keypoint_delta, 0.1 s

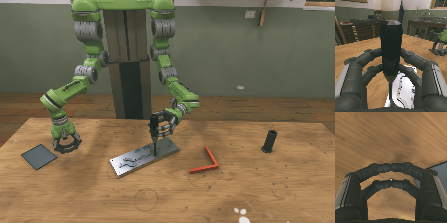R -439 675 702, 4 100 -7, -85 0 -52, 0, tips 18 -6 130, 18 6 130, -18 6 130, -18 -7 130. L -47 542 692, -66 11 -74, -74 1 67, 26, tips 19 21 146, 18 -22 146, -18 -21 145, -18 21 145. Base. Camera 717, 1 55 84, 100 -1 0

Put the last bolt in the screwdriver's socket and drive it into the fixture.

R513500500503501502507501497t500502499i500496498m500496498r500504498 L499505500512501490490501510t500469484i501542476m501541477r501458474
